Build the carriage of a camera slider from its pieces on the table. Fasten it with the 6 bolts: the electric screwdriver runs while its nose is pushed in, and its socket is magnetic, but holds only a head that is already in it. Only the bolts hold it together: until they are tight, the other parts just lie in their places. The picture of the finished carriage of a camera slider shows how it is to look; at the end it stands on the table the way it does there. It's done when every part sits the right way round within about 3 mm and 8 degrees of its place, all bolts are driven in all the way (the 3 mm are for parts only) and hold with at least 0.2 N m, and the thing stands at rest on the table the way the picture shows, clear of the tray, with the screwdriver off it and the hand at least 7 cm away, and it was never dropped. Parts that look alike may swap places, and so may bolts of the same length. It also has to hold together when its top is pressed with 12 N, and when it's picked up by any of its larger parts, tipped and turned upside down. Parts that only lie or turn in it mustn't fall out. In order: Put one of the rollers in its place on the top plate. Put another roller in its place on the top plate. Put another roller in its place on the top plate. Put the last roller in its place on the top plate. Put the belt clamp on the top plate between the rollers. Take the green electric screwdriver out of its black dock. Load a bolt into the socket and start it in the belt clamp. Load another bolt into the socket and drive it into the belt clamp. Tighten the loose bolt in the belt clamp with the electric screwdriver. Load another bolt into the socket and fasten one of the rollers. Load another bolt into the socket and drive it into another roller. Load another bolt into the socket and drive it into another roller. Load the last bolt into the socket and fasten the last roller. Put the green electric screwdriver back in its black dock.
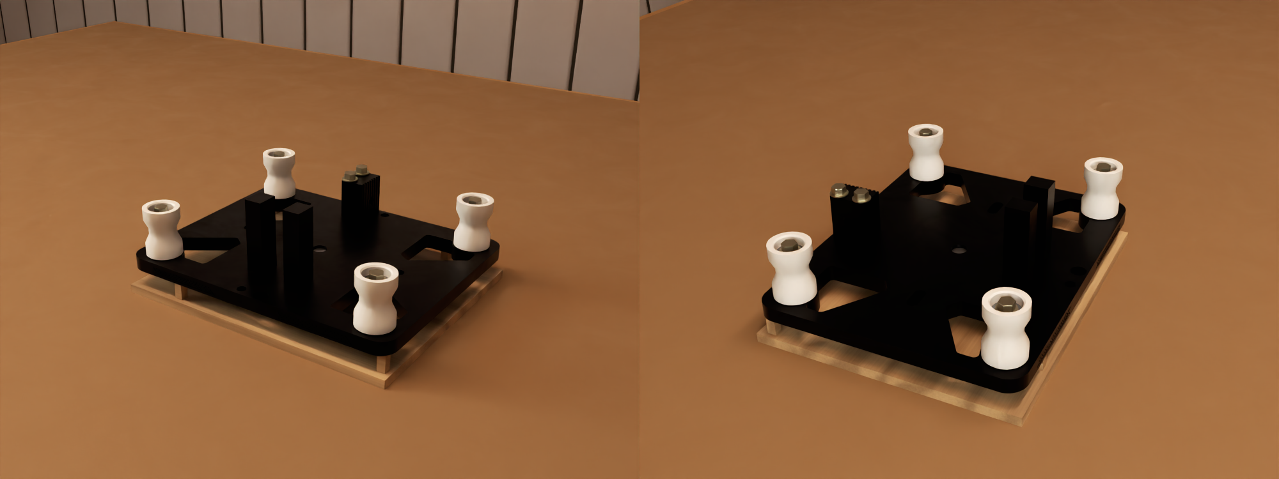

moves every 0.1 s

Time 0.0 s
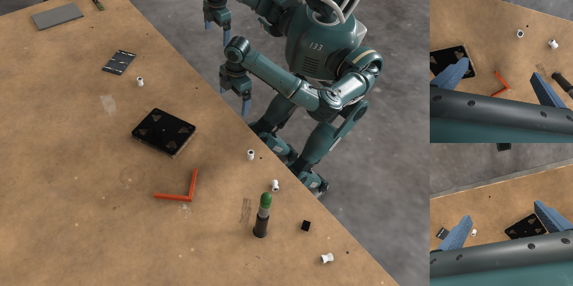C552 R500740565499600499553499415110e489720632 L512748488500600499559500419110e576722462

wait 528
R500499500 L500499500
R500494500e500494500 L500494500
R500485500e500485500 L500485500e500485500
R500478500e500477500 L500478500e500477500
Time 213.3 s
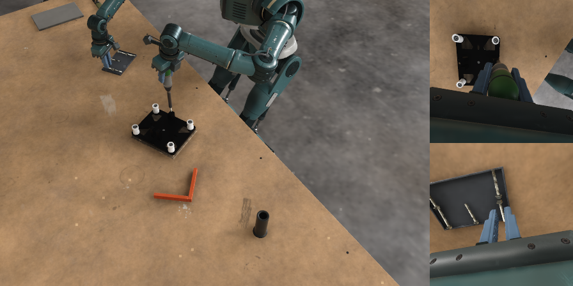C552 R379807601498600500463499407013e420730661 L451758528481597518563498577033e533724504

L500504500
L501505500
L501505500
L501504500
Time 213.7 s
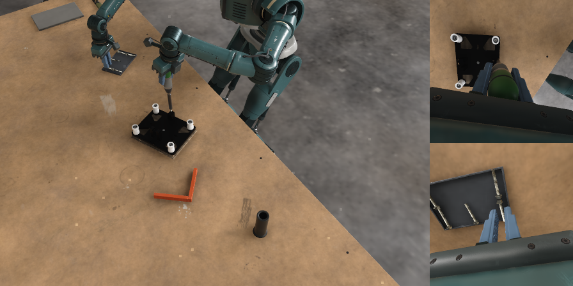C552 R379807601498600500463499407013e420730661 L451761528481596518563498577033e534725504

L501503500
L500502500
L500501500
L500501500
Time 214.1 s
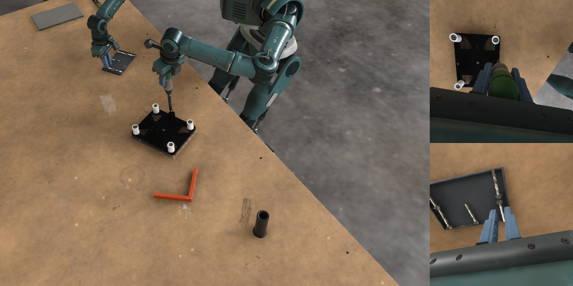C552 R379807601498600500463499407013e420730661 L451762528481597518563498577033e534725504

L501501500
L501501500
L500501500
hold
hold
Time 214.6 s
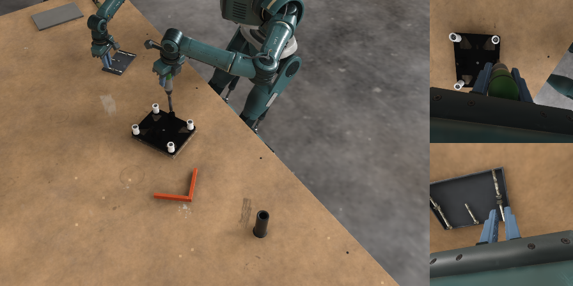C552 R379807601498600500463499407013e420730661 L451762528481597518563498577033e534726504

hold
L500499500
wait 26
R500500500500500500497
R500502500500500500506 L500500500
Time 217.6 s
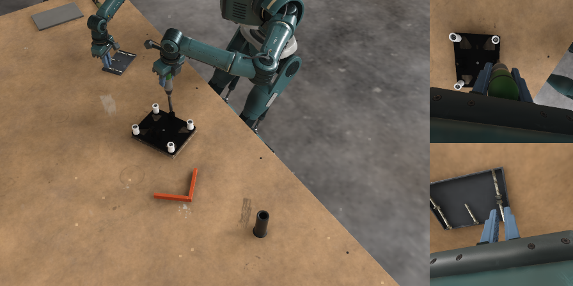C552 R379807601498600500463499407009e420730661 L451762528481597518563498577033e534726504

R500504500500500500515 L500501500
R500506500 L500502500
R500507500500500500495 L500504501
R500506500 L500506501
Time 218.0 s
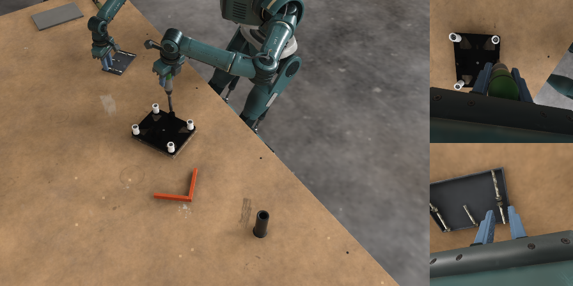C552 R379809601498600500463499407023e420731660 L451763528481597518563498577033e534726504

R500504500 L500506500
R500503500 L500506500
hold
R500500501
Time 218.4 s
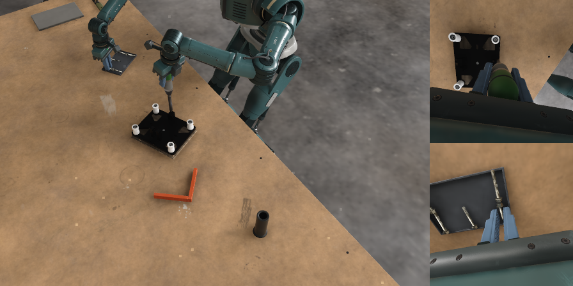C552 R379810601498600500463499407009e420732660 L451763528481597518563498577033e534726504

R500500502 L500505500
R500500502
R500501501
R500502500 L500505500
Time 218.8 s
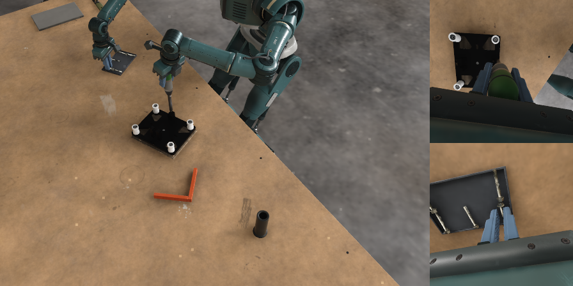C552 R379810602498600500463499407009e420732661 L451763528481597518563498577033e534726504

R500504500 L500506500
R500504500
R500502500500500500491
R500501500 L500504500
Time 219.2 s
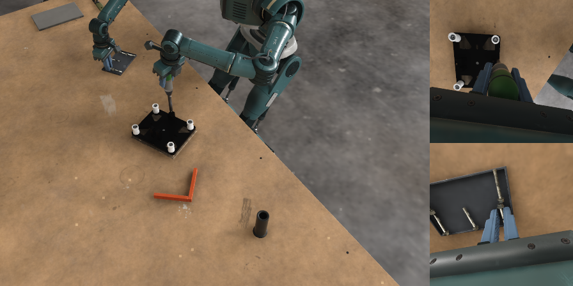C552 R379812602498600500463499407009e420733661 L451764528481597518563498577033e534726504

L500502500
L499500500
L499500500
L499500500
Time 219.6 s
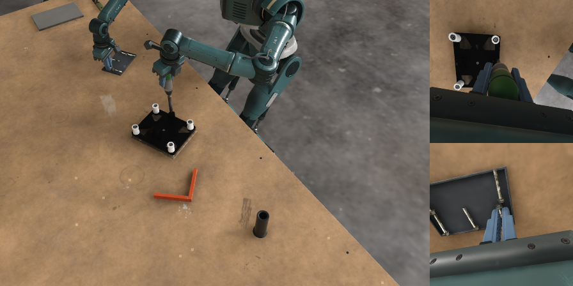C552 R379812602498600500463499407004e420733661 L451763528481597518563498577033e534726504

hold
hold
hold
hold
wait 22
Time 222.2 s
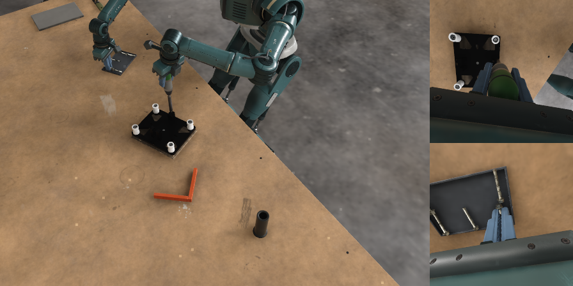C552 R379812602498600500463499407004e420733661 L451763528482597518563498577033e534726504

hold
hold
hold
hold
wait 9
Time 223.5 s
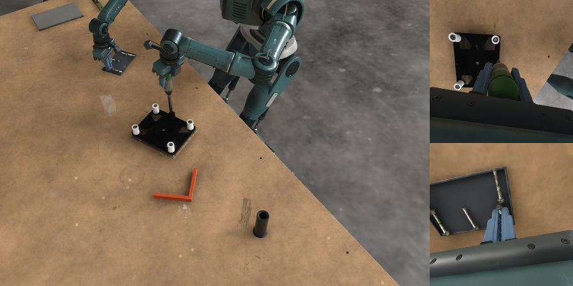C552 R379812602498600500463499407004e420733661 L451763528482597518563498577033e534726504

hold
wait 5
R499498500 L500500500
R499495500 L500499500
R502489498499500499500 L500496500
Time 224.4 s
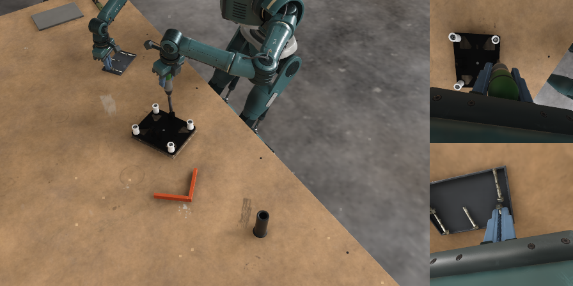C552 R379811602498600500463499407004e420732661 L451763528481597518563498577033e534726504

R506484496497501498500 L500492500
R512480491494503494500 L498486502
R520479485490504489500 L497482505
R529482477486506484500 L495481509
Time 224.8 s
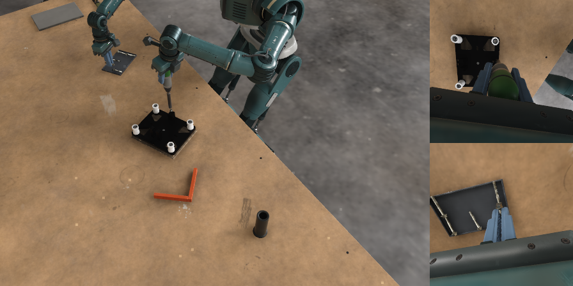C552 R384803598507599491459495409004e419729665 L450759529481596518563498577033e533724505

R537485471482507480500 L493480513
R542487468480508476500 L489479520
R544489466479508474500 L487479525
R545488465479508472500 L484479529
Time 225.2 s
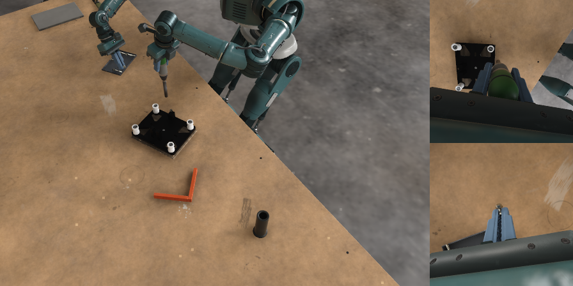C552 R400797585535586463446486417004e419736669 L446750537481597518563498577033e526720508

R545485465479508471500e503525505 L483479532500500501500
R544484465480507471500 L483480533
R543484465481506471500 L484481532
R542484467481504471500 L485485529
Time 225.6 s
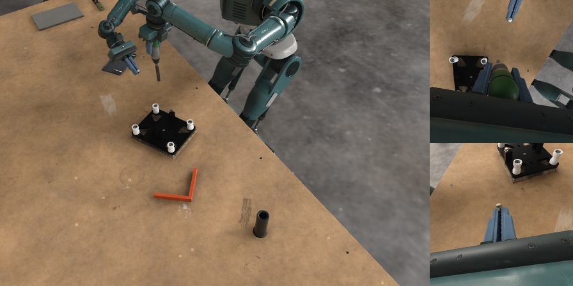C552 R418790571559550437432490427004e421747670 L439742551481596518564498577033e516714515

R540484469482503471500 L487490524
R534486474485503474500 L490495518
R528487479487502479500 L493498513
R519490485491501485500 L496502507
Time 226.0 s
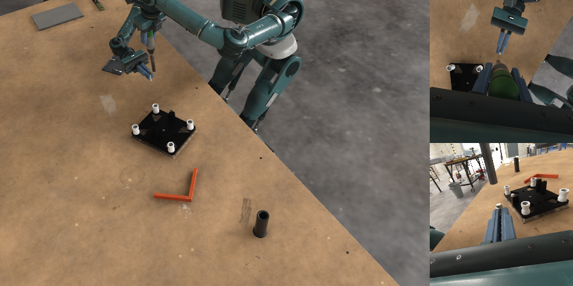C552 R432784560568510428427500431004e427762665 L434739559481596518563498577033e510712520

R513494490494501490500 L498504503
R506497495 L499505501
R502499499499500499500 L500503500
hold
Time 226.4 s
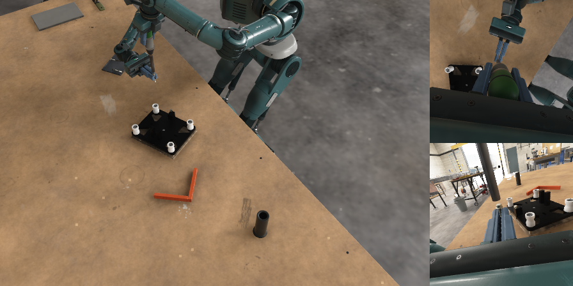C552 R436782557568500427427503432004e429765664 L434741560480596519564498577033e509713520

R501500500
hold
hold
hold
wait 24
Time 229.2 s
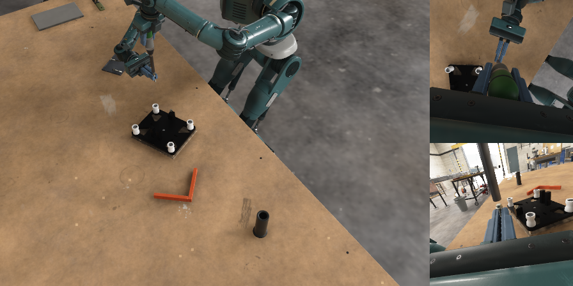C552 R436782557568500427427503432004e429765663 L434741560480596519564498577033e509713520

L500501500
L501503500
L501504500
L501503499
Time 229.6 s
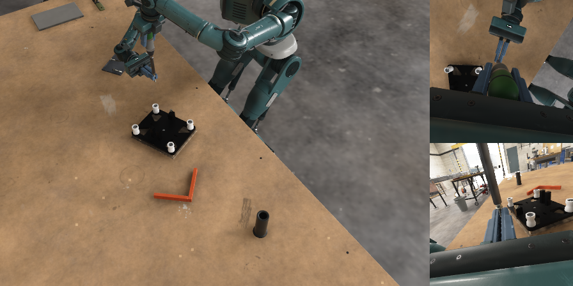C552 R436782557568500427427503432004e429765663 L434743560480596519564498577033e510714520

L500502499
L500502500
L500502500
L500503500500499500500
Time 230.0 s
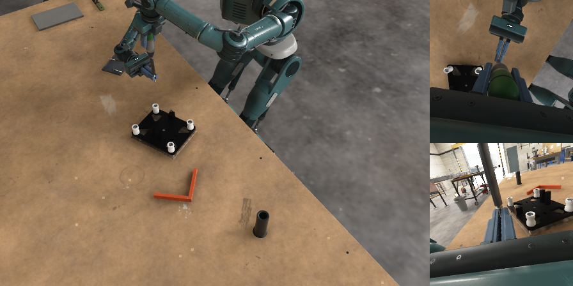C552 R436783557568500427427503432004e429765663 L434744559481596519563498577033e510714519

L500502499500488500500
R500498500 L500502498499475500500
L500501498499468500500
L500501498499466500500
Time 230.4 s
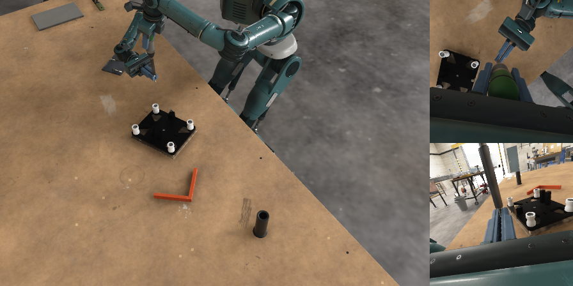C552 R436782557568500427427503432004e429765663 L434745558475596511532498595033e511713519

L499499499499466500500
L499499499499467500500
L499499498499467500500
L499500497500466500500
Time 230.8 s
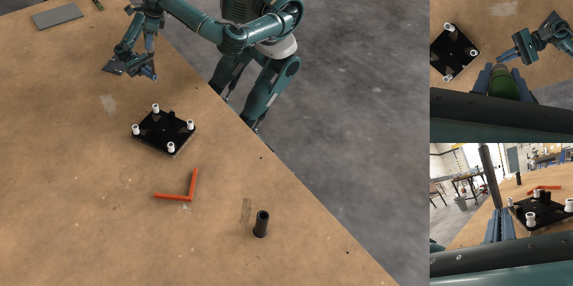C552 R436782557568500427427503432004e429765663 L433745557473596497483498598033e510710520

L500500497500466500500
L501499498499467500500e495489508
L502499498499466501500
L502499498499466500500
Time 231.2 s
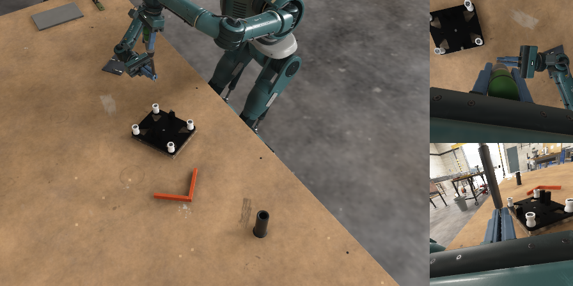C552 R436782557568500427427503432004e429765663 L434745556478596485437498578033e508706524

L502499498499466500500
L502499499499468500500
L501499499500478500500
L500499500500491500500
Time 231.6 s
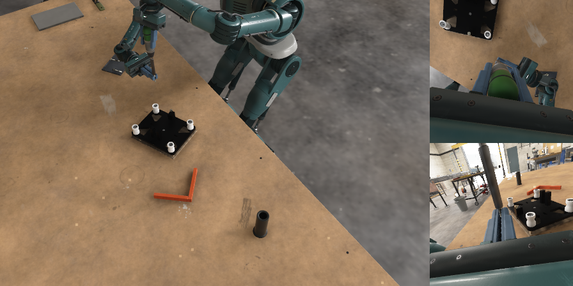C552 R436782557568500427427503432004e429765663 L435745555486596478413498549033e504704528

L500499500
hold
hold
hold
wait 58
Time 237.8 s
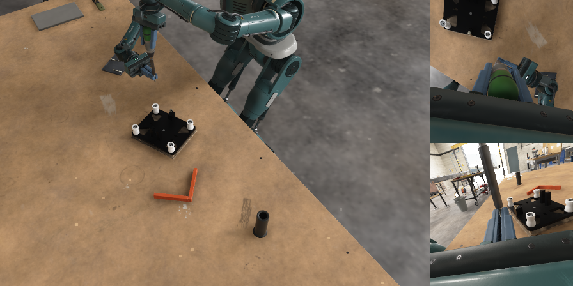C552 R436782557568500427427503432004e429765663 L435745556486596478413498549033e504704528

R500500500500500500515
R500500500500500500509
L501499500
hold
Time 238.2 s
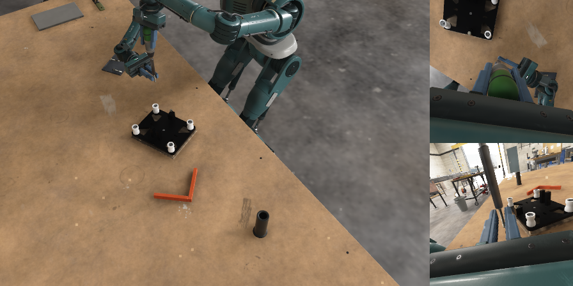C552 R436782557568500427427503432013e429765663 L435745556485596478413498549033e504704528

hold
hold
R500500501
R498500502 L500498500
R496499505
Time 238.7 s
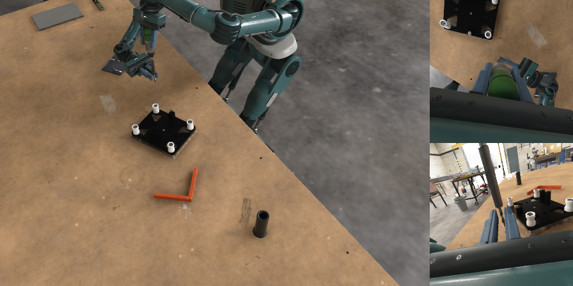C552 R435782557568500427427503432013e429765663 L435744555485596478413498549033e505704528

R492500509501500502500 L500498501
R487501514502500505500 L500498501
R480504521505499510500 L501498500
R475507527508499515500 L502498498
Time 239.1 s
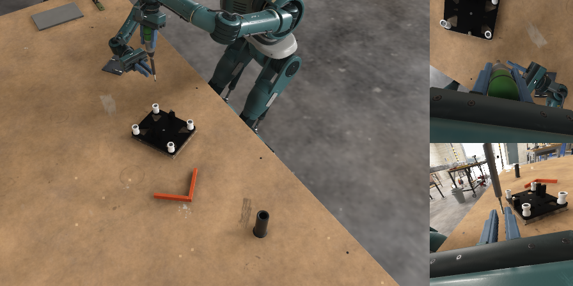C552 R429783565568511428427499431013e427762668 L435744555485596478413498549033e505704528

R471510531510498521500e486471519 L504498495
R470513533513497526500 L506499491
R467513535515496529500 L508499486
R466513536516494530500 L510500481
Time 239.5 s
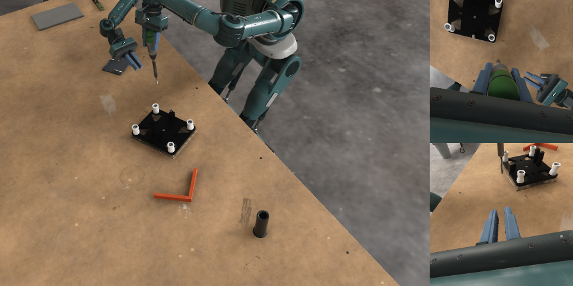C552 R416788579559550437434485426013e422749676 L438744551485596478413498549033e507704525

R466513537517493530500 L513501475
R466513538518492530500 L514502470
R465511539519491529500 L515502465
R463510540520490528500 L515502463
